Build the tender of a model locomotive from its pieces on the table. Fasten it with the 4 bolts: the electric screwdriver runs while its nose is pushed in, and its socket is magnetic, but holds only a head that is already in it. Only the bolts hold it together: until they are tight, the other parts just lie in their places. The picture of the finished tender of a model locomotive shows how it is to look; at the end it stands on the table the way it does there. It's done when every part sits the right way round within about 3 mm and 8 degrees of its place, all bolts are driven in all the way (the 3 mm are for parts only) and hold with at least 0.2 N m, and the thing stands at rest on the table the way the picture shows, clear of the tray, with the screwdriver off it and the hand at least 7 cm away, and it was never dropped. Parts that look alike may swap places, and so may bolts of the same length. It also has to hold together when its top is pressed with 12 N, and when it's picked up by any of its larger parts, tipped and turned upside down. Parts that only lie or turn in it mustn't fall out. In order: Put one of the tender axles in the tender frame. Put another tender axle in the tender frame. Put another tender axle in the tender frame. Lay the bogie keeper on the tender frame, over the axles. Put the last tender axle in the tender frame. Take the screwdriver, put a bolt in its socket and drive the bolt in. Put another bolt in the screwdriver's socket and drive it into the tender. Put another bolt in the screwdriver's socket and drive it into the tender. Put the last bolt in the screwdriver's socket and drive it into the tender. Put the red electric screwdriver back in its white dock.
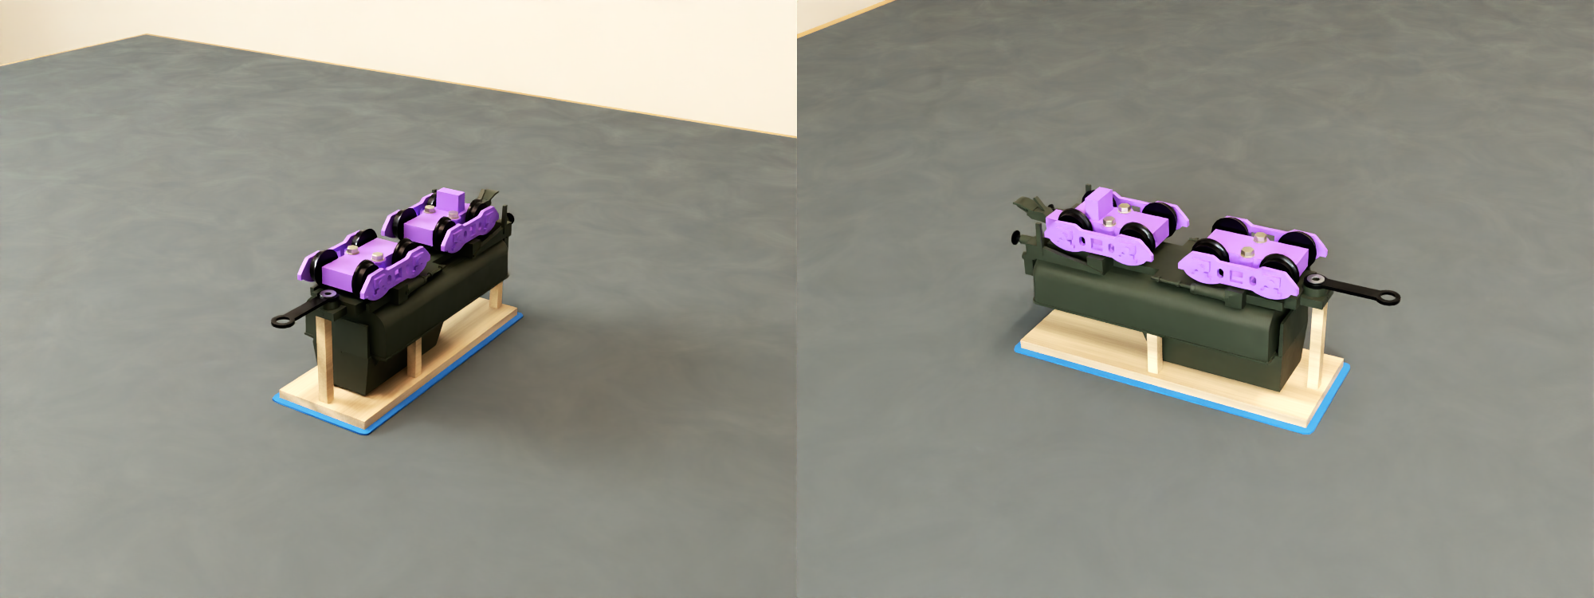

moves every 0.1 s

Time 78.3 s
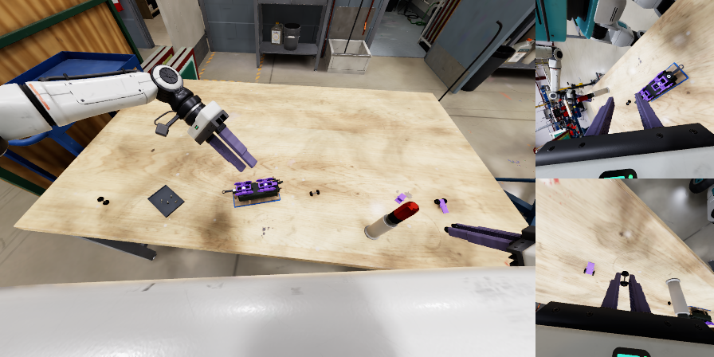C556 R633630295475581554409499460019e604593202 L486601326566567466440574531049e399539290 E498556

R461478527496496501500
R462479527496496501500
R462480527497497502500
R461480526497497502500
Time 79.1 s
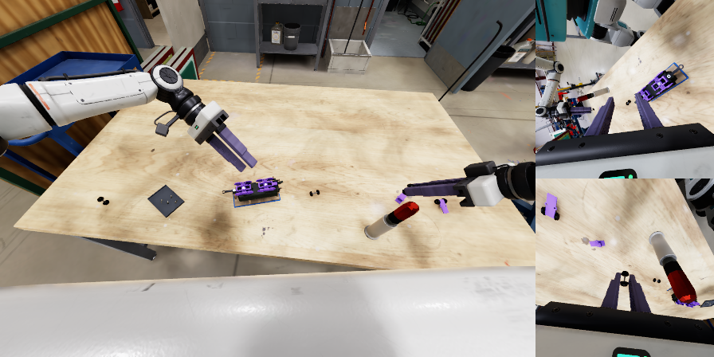C556 R599612318468586540413491451019e617589224 L486601326566567466440574531049e399538290 E498556

R455482519501495505500
R452483515503494507500
R450483513504493508500
R448483511504493509500
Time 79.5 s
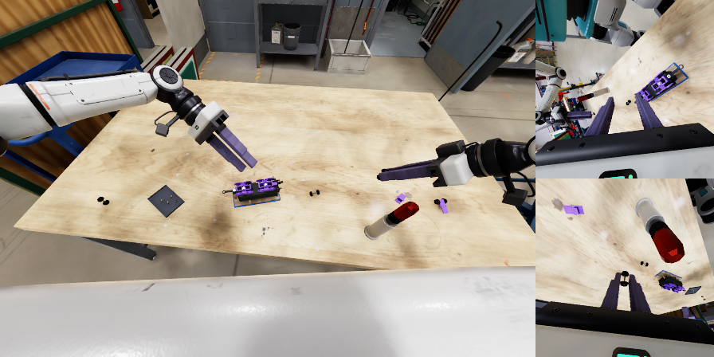C556 R579605324457582539419485443019e616589235 L486601326566567466440574531049e399539290 E498556

R448484510504493509500
R449484510504493510500e486511521
R450483510505493510500
R451483511505493509500
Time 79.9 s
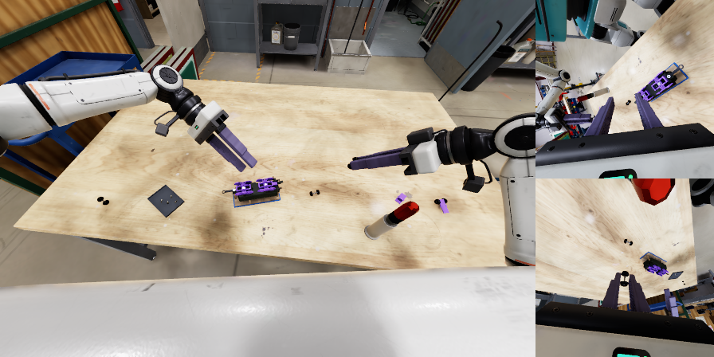C556 R556597329443573538428478434019e611593244 L486601326566567466440574531049e399538290 E498556

R452484511504493508500
R452486510505493509500
R452490508506494509500e475513513
R453499503509494509500
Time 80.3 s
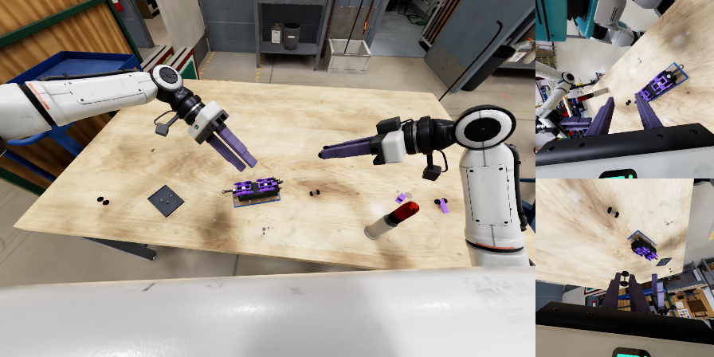C556 R535592332431562536438475426019e603597253 L486601326566567466440574531049e399538290 E498556

R454508497513495509500
R455514493515496509500
R456515491515496509500
R455516491515496509500
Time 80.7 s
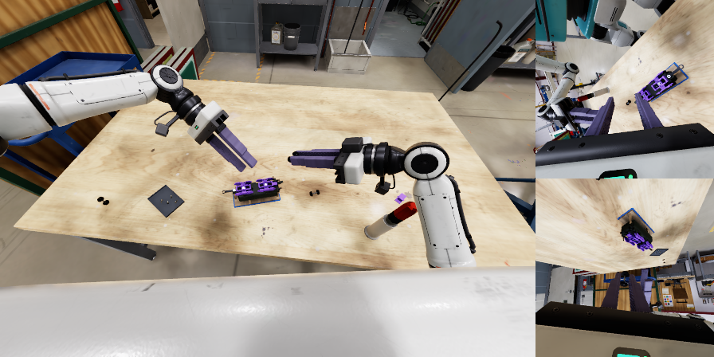C556 R515596330420544542447483417019e591606242 L486601326566567466440574531049e399539290 E498556

R454516491515497509500e468515465
R455515490515497508500
R459514490514497508500
R470512492511497506500
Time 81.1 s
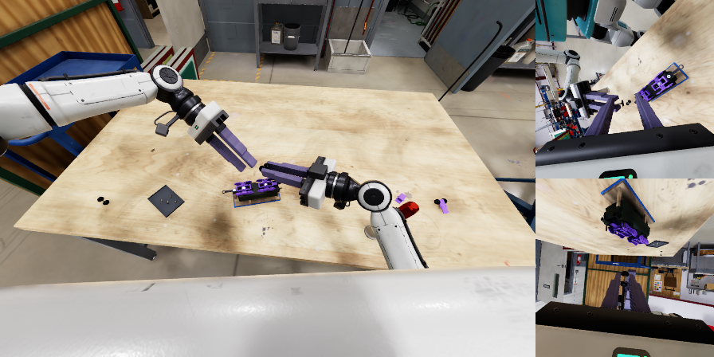C556 R495603326414523545453496412019e579611229 L486601326566567466440574531049e399539290 E498556

R481509495507498504500
R491504497
hold
hold
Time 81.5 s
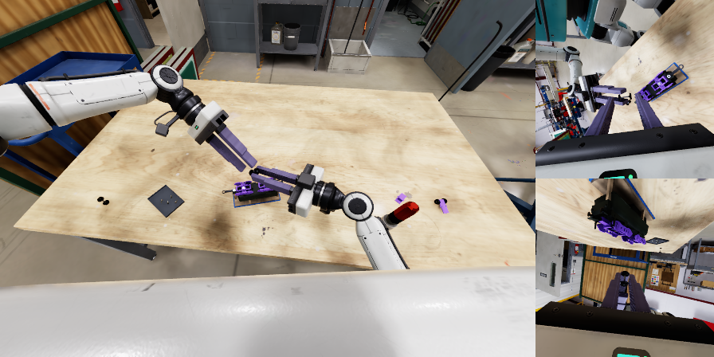C556 R490605324412517545455500411019e577611226 L486601326566567466440574531049e399539290 E498556

hold
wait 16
L501501500500499499500
L503502500
L504504499500499499500
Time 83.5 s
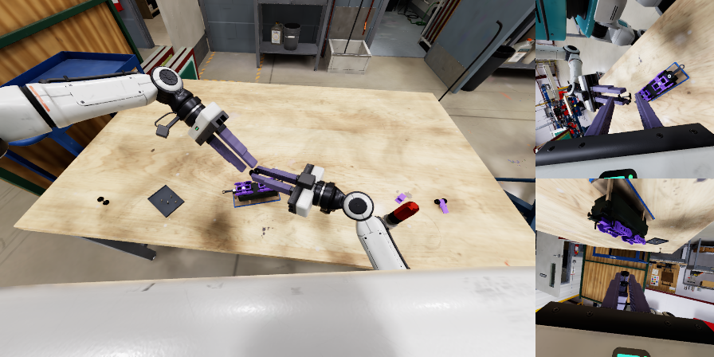C556 R490605324412518545455500411019e577611226 L487602326567567466441575530049e399539290 E498556

L506505498500498499500
L506506498
L504505498
hold
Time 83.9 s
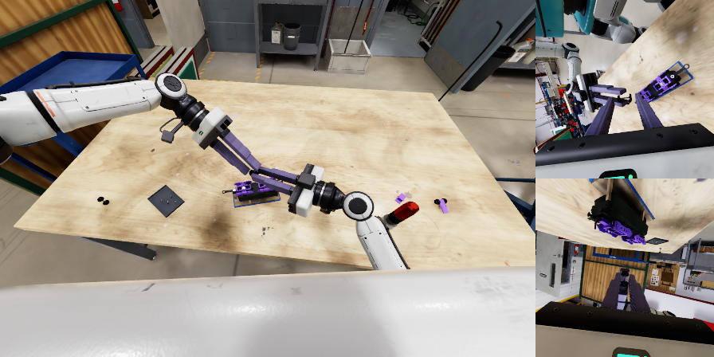C556 R490605324412518545455500411019e577611226 L489604325568566467441575529049e399541290 E498556

hold
L500500500501500500481
hold
hold
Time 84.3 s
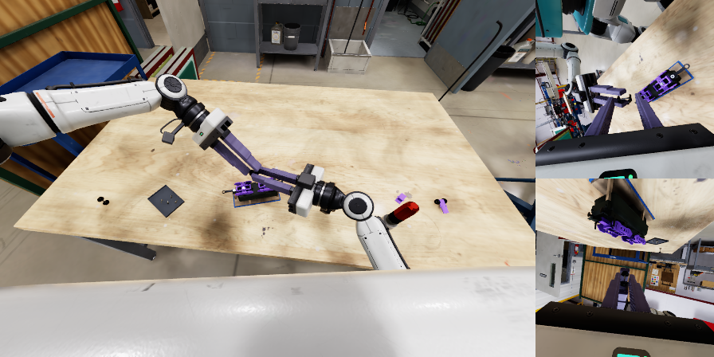C556 R490605324412517545455499411019e577611226 L489604325568566468441575530049e399541290 E498556

hold
hold
hold
L500500500499500500497
hold
